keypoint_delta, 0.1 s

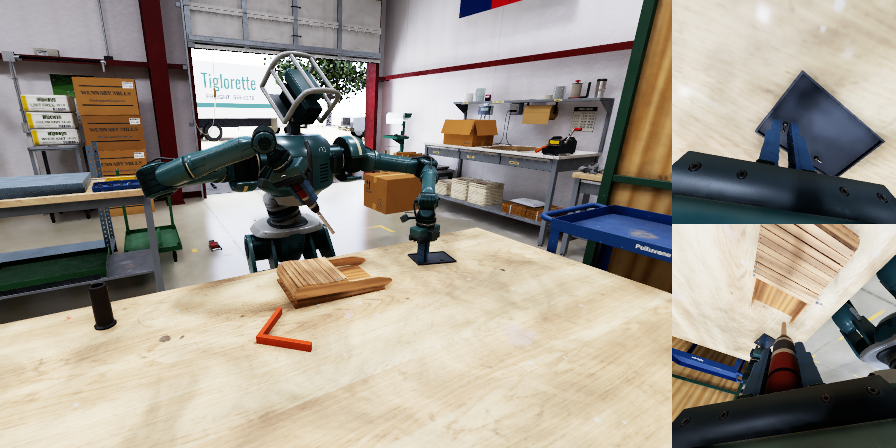R -78 237 991, 51 81 28, -80 33 49, 30. L 314 495 1174, 0 100 0, 80 0 60, 11. Base. Camera 512, 0 30 95, 100 -1 0

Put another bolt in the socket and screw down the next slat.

R500499500476511515524491485 L503500496 B500500500
